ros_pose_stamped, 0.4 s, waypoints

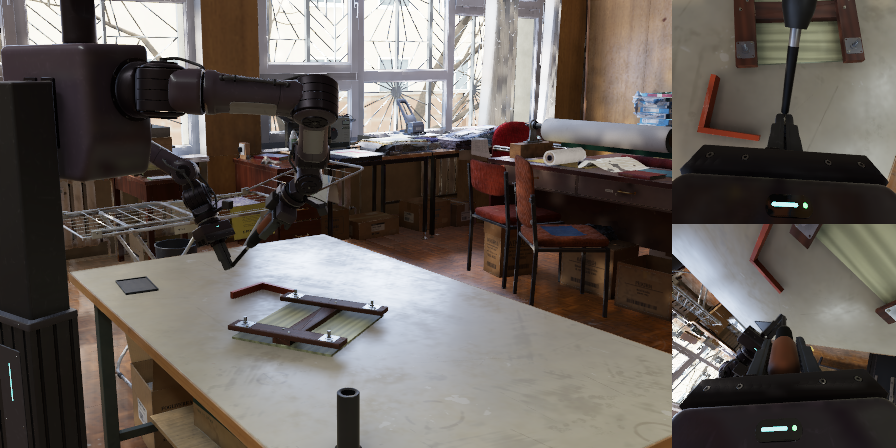R 494 -116 233, 0 71 -71, -66 -53 -53, 34. L 493 19 116, 1 -51 -86, -100 -1 0, 1. Base. Camera -931 -1360 651, 80 57 -21, 58 -82 0
right_pose: {position: {x: 0.4944, y: -0.1156, z: 0.2335}, orientation: {x: -0.865, y: 0.324, z: 0.135, w: 0.358}}
right_gripper: {position: 0.0341}
left_pose: {position: {x: 0.4931, y: 0.0192, z: 0.1161}, orientation: {x: 0.686, y: -0.677, z: 0.189, w: 0.187}}
left_gripper: {position: 0.0011}
base: {forward: 0.0000, left: 0.0000, turn_left: 0.000}

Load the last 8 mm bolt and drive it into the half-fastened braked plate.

right_pose: {position: {x: 0.4941, y: -0.1154, z: 0.2340}, orientation: {x: -0.905, y: 0.185, z: 0.080, w: 0.374}}
right_gripper: {position: 0.0007}
left_pose: {position: {x: 0.4932, y: 0.0187, z: 0.1172}, orientation: {x: 0.686, y: -0.677, z: 0.190, w: 0.188}}
left_gripper: {position: 0.0000}
base: {forward: -0.0001, left: -0.0002, turn_left: 0.000}
